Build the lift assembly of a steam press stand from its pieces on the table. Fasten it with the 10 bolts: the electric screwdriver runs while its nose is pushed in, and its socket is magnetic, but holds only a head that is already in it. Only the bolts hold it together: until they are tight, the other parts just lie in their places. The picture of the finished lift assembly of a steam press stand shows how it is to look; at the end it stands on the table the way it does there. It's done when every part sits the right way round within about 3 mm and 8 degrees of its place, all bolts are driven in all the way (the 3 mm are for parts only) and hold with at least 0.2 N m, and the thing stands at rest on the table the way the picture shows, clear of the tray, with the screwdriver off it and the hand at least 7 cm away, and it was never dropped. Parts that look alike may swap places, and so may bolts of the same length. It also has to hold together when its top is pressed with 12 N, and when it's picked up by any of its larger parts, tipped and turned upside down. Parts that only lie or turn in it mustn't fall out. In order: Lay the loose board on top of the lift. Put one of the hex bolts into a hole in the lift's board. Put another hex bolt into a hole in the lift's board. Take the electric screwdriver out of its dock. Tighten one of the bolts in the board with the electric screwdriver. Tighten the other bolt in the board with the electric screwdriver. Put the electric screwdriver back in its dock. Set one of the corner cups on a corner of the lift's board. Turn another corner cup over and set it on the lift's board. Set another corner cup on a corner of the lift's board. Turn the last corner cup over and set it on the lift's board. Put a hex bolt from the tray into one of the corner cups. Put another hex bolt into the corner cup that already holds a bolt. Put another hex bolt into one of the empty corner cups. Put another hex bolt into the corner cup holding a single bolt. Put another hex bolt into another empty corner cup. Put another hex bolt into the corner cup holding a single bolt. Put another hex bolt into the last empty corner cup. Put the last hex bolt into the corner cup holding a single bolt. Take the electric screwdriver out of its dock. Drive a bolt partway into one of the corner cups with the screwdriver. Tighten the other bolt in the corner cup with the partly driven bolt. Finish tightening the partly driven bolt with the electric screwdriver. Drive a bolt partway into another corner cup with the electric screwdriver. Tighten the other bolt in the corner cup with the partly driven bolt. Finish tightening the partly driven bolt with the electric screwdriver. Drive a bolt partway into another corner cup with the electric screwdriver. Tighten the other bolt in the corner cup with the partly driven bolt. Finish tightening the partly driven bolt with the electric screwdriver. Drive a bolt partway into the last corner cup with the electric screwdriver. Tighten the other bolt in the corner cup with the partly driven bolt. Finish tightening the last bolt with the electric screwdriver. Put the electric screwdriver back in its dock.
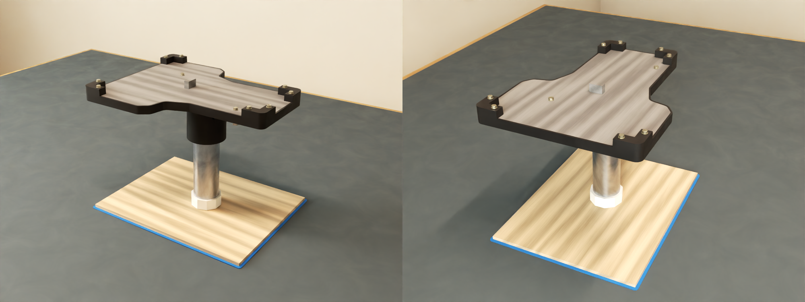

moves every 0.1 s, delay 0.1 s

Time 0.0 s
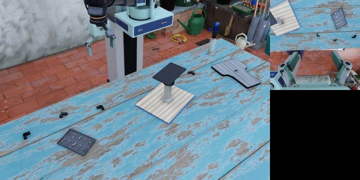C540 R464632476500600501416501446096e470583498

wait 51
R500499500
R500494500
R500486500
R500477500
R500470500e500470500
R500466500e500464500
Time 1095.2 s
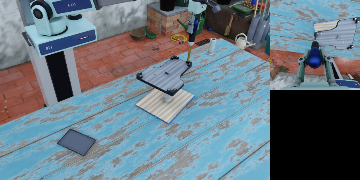C540 R567624512499600503428501431034e545574517

R500503499
R500504499
hold
hold
hold
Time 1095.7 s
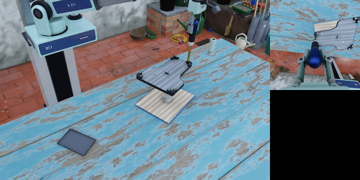C540 R567624512499600503427502431034e544574517

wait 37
R501502500
R500499500
R500496500
R500493500
R500493500
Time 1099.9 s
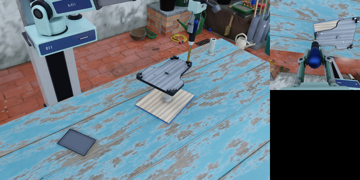C540 R567623512499600503427501431033e544573517

hold
R500495502
R502495504
R507493511
R512494518
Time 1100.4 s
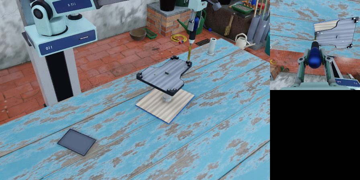C540 R568621513499600503427501431033e544571517

R520497529500499500500
R525501538
R530505546500498500500
R532509550
R533512551501499500500
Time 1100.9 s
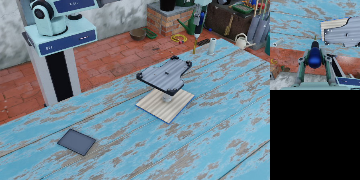C540 R578621529499600503428501430033e553571529

R534513552501499500500
R533512553
R531512553
R530510552
R531509552
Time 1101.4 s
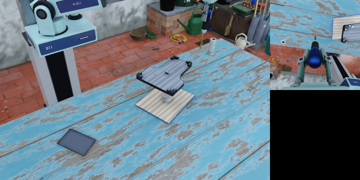C540 R593628553498600503429501429033e568576550

R532509554501500500500
R533511556
R533512556
R533511554
R532509553501501500500
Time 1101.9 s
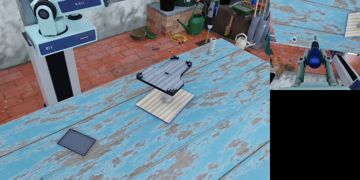C540 R608633578498600504429501429033e583580572

R532509553
R531510552
R531510551501501499500
R528510545
R525510538500502500500
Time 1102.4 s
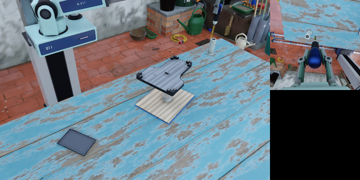C540 R623638602498600505428502430033e598585593

R519510527500501500500
R513508518
R506504509
R502501504
hold
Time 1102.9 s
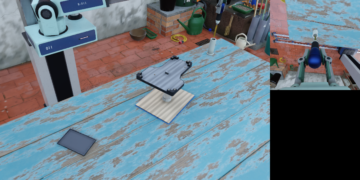C540 R630642612498600505427502431033e606588604

hold
R500499500
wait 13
R500500500
R500501499
R500504499
R499509499
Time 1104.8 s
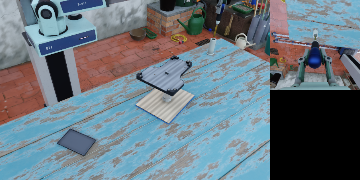C540 R630642612498600505428502431033e606589604

R499514500
R501519500
R502524500
R501529501
R500532502
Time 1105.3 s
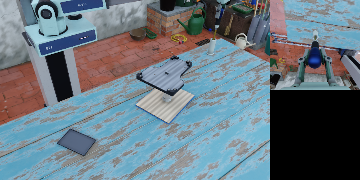C540 R631651612498600505428502431033e607596604

R499532502
R499531501
R499526500
R499521500
R500516499
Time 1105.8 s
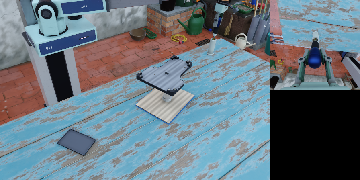C540 R631665612498600505428502431033e606609605

R500510499
hold
R500501500
hold
hold
hold
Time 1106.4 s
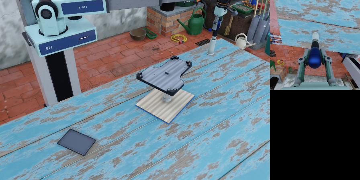C540 R631669612498600505428502431033e606613604

hold
R500501500
R500502500
R500504500
R499504500
R499504500
R499504499
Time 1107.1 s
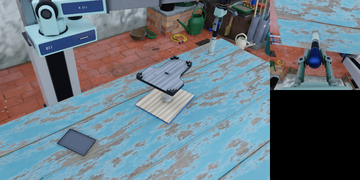C540 R631671612498600505428502431033e606615604

R499503499
R500502499
R500501500
hold
hold
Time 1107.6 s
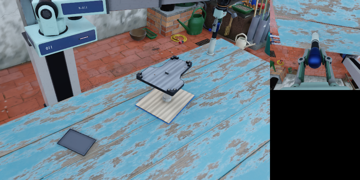C540 R630672612498600505428502431033e606616604

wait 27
R500499500500500500522
R500500500
hold
hold
hold
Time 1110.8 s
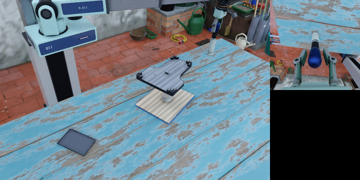C540 R630672612498600505428502431057e606616604

R500500500
R500499500
R500493500
R500485499
R499474500
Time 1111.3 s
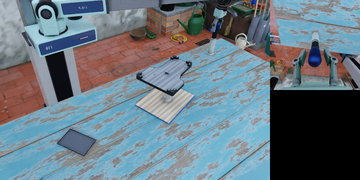C540 R630671612498600505428502431056e606616604

R499464501
R499458502
R500454502
R500460501
R500467500
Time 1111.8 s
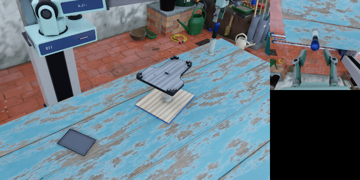C540 R630654612498600505428502431056e606601605

R500479500
R500488499
R500495499
hold
hold
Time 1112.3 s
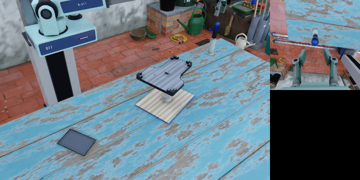C540 R630646612498600505428502431056e606592605

hold
hold
hold
hold
hold
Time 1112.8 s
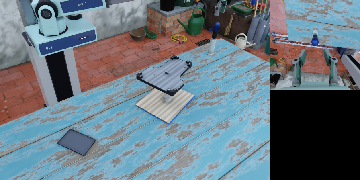C540 R630646612498600505428502431056e606592604

hold
hold
hold
hold
hold
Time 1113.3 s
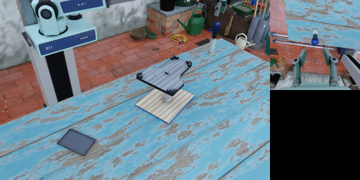C540 R630646612498600505428502431056e606592604

done
